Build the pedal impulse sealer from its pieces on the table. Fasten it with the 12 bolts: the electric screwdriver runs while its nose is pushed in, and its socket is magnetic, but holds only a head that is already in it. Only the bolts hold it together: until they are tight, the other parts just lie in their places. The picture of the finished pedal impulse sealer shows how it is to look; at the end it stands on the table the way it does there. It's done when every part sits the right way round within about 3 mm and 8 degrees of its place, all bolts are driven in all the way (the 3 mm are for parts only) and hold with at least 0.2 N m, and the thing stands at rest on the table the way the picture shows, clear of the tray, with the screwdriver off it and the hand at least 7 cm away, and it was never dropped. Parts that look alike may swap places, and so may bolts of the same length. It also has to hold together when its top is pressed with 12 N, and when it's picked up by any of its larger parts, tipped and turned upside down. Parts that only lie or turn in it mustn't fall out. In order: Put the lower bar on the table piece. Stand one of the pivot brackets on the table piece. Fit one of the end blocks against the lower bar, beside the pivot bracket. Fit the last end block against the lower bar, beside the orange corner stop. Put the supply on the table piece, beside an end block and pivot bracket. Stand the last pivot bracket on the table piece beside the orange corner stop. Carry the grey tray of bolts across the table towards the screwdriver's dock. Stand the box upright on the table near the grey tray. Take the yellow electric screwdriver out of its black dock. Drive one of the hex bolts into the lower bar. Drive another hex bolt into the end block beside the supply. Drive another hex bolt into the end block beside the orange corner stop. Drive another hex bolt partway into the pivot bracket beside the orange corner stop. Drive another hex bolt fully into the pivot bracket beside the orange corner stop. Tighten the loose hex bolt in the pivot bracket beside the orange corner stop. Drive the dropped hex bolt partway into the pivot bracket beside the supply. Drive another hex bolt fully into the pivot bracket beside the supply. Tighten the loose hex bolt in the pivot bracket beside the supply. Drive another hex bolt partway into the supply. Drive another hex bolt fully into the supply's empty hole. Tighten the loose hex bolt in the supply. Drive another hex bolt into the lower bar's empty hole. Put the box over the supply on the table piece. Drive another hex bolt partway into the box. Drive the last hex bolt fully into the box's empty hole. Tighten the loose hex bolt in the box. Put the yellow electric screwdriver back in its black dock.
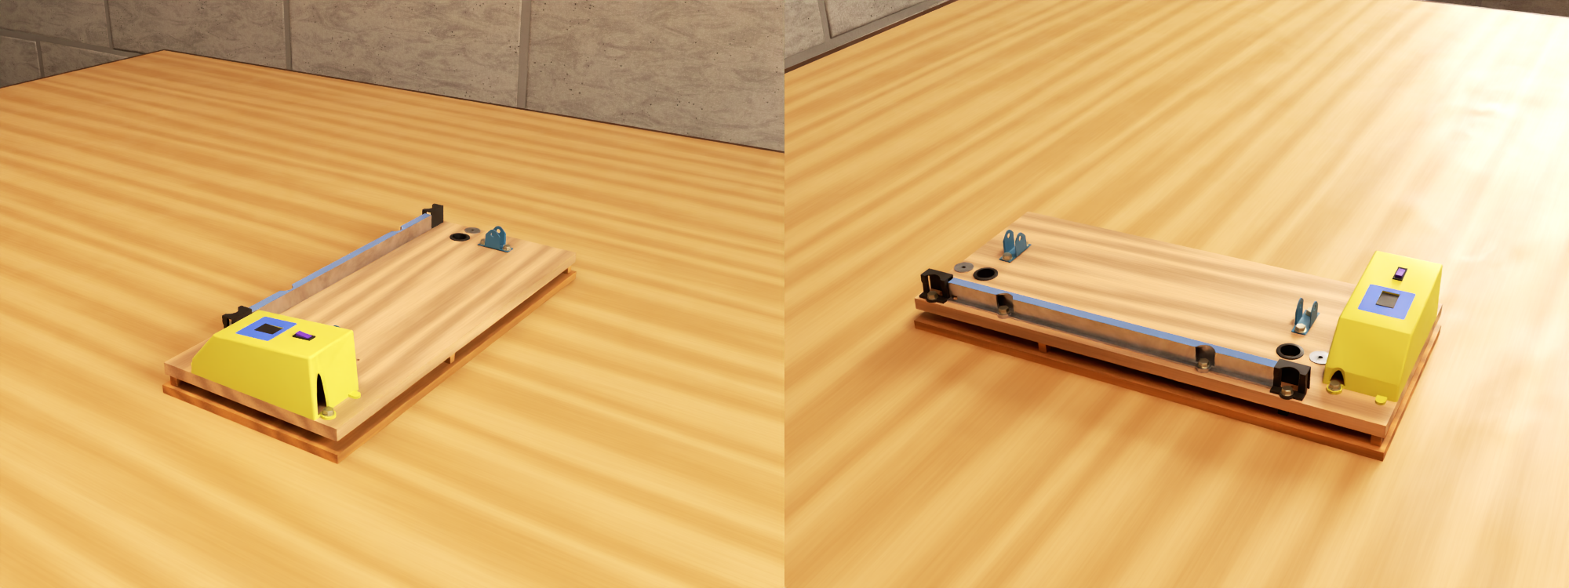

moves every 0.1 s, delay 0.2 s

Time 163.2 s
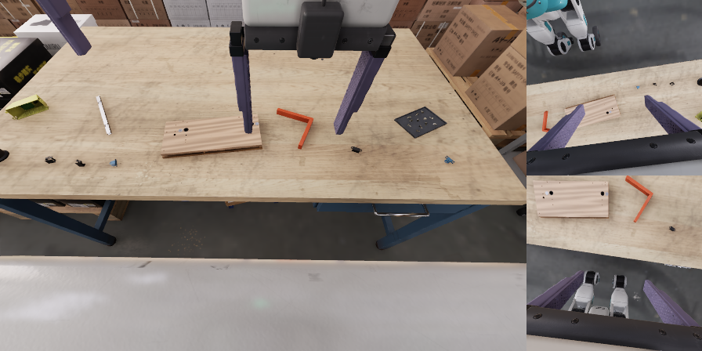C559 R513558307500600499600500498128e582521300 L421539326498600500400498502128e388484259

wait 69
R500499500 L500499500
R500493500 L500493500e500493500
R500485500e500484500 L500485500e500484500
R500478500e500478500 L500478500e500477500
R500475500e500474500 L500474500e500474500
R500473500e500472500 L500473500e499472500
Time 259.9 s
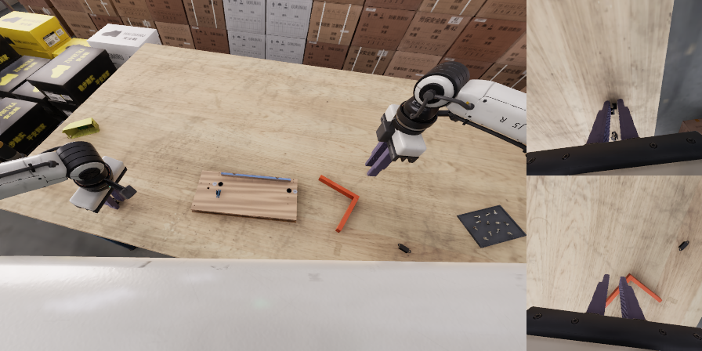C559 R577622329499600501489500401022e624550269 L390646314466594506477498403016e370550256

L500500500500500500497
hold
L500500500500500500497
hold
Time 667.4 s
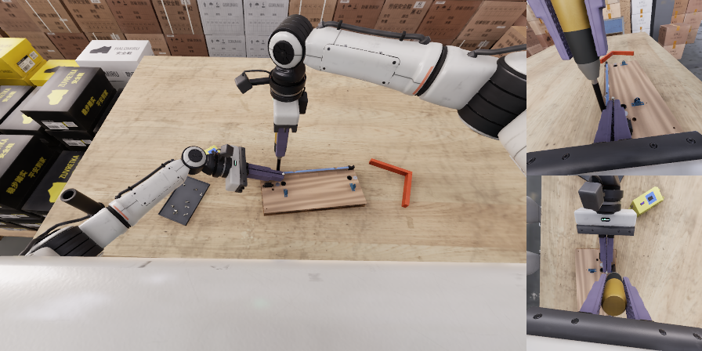C559 R513609338501600500502500600034e578541302 L515639333590544506507499400002e415595266

hold
R500504499
hold
hold
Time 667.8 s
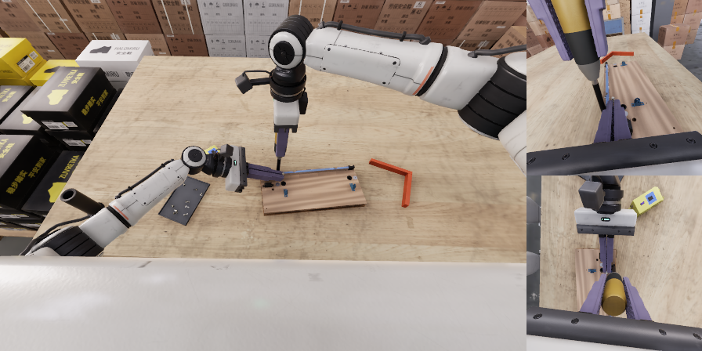C559 R513609338501600500502500600034e578541302 L515639333590544506507499400002e415595266

R500504500
R500505500
hold
hold
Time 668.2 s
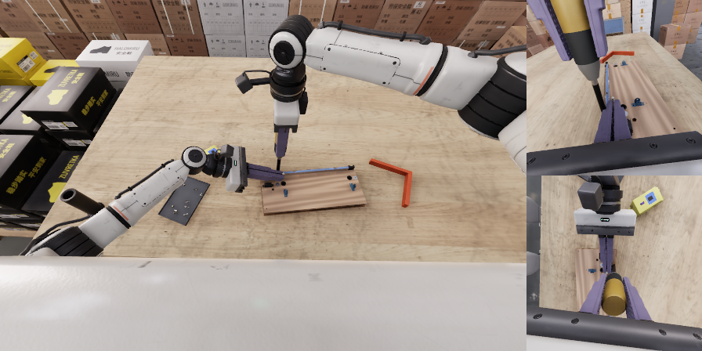C559 R513609338501600500503500600034e578541302 L515639333590544506507500400002e415595266

hold
hold
hold
hold
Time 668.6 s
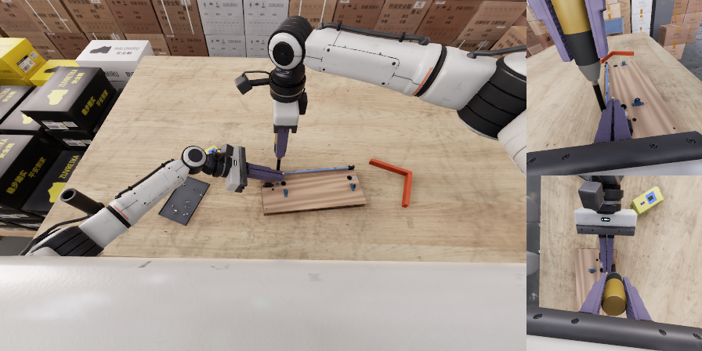C559 R513609338501600500502500600034e578541302 L515639333590544506507500400002e415595266

R501505500
hold
hold
hold
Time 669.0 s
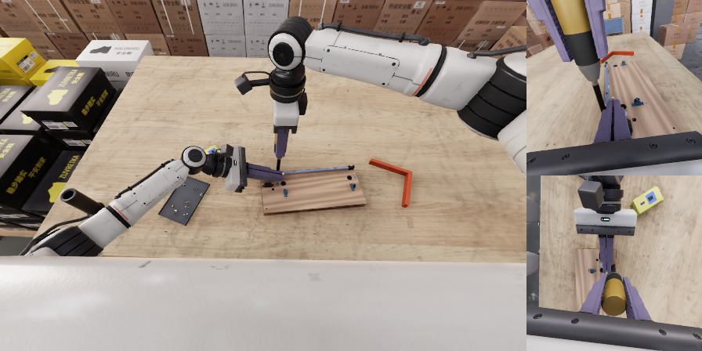C559 R513609338501600500502500600034e578542302 L515639333590544506507499400002e415595267

hold
R500503500
R500499500
R500498499
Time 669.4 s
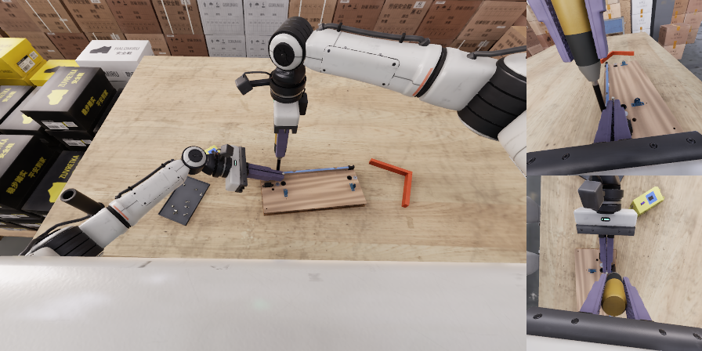C559 R513610338501600500502500600034e578542302 L515639333590544506507499400002e415595266

R501500499
hold
hold
hold
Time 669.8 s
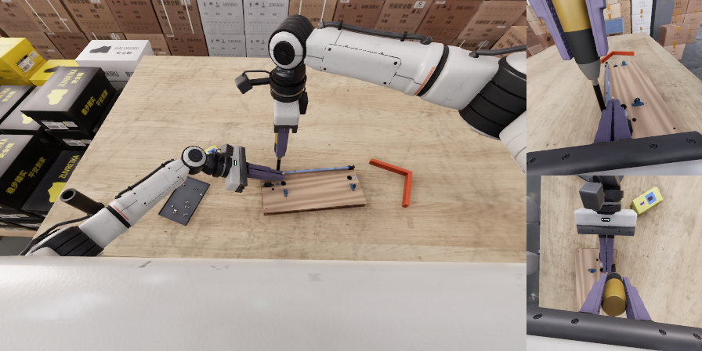C559 R513609338501600500502500600034e579541301 L515639333590544506507499400002e415595266

hold
hold
R500500500
hold
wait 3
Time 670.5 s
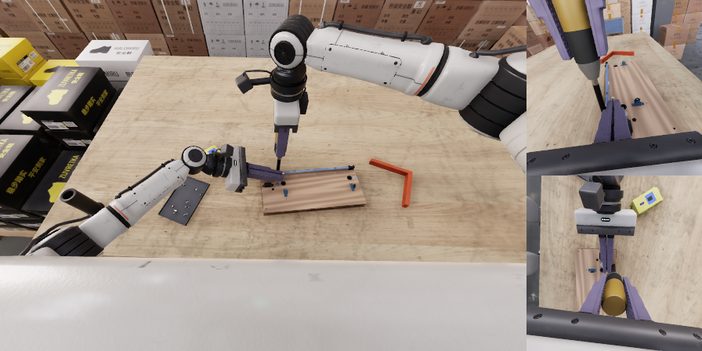C559 R513609338501600500502500600034e579541301 L515639333590544506507499400002e415595266

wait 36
L499500501
L499500500
L499498498
L499496496e493498499
L503493495500498500500
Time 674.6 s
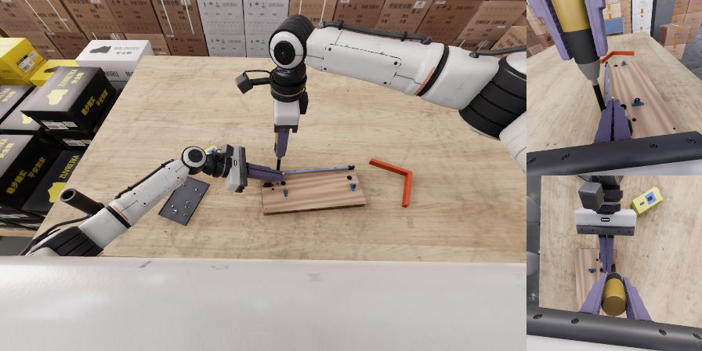C559 R513609338501600500502500600034e579541301 L515639333590544506507500400002e415595266

L508488496500496499500
L517486494499491500500
L527487491499485500500
L532492490500483500500e504507490
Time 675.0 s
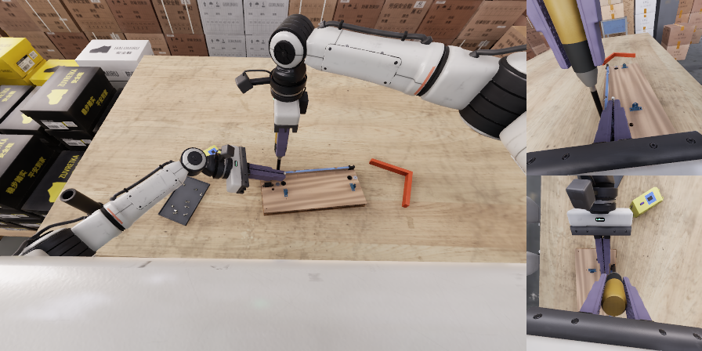C559 R514609338501600500503500600034e579541301 L517636332589544510511500401002e412595265

L533498490501484499500
L531504491501484498500e540530460
L524512494500485499500e551532448
L516518497500488500500e548523452
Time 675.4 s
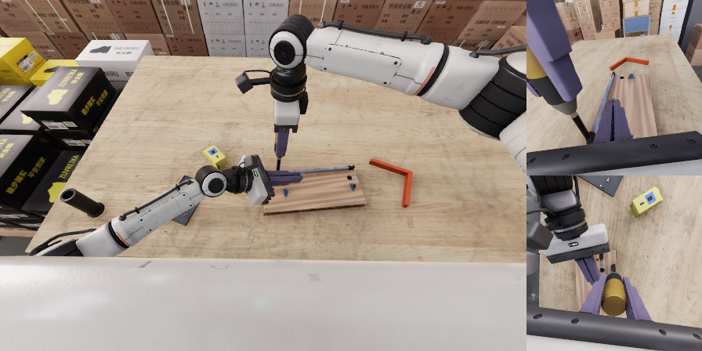C559 R514609338501600500503500600034e579541301 L530633327585544530533500406002e415599260

L508518498500493501500
L502514499500497501500e515504485
R500499499 L500508500
R500498499 Le506501495
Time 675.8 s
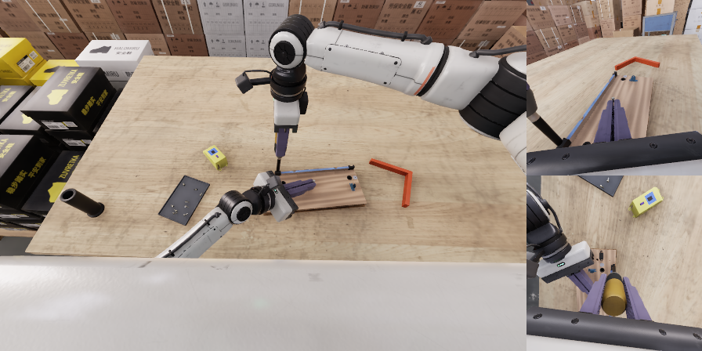C559 R513609338501600500502500600034e579541301 L538638325579543544549500413002e433609241

R500495499
R500491500 L500503499
R500487500
R501487499e500490501
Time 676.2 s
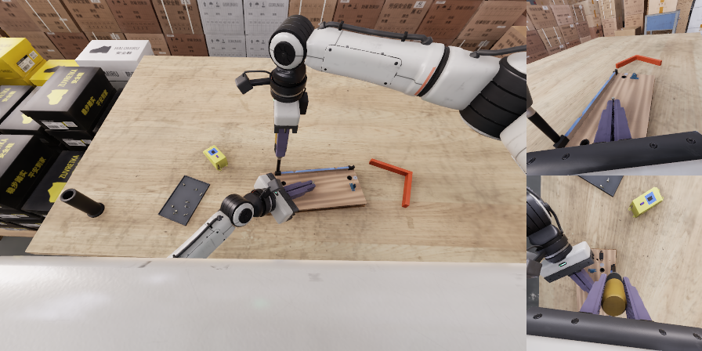C559 R513609338501600500502500600034e579541301 L538640325579542545550500413002e436609239

R502485499499503500500 L500501499
R505482498500508500500 L500499499
R512479495500516500500 L500496500
R519478490500524500500 L500493500
